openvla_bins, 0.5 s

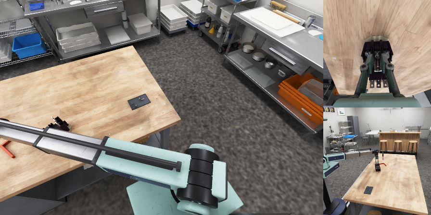R -735 170 851, 14 43 89, -73 -56 39, 21. Base. Camera 899, 0 -58 -82

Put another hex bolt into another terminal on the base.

127 119 115 128 128 128 52 128 128 128
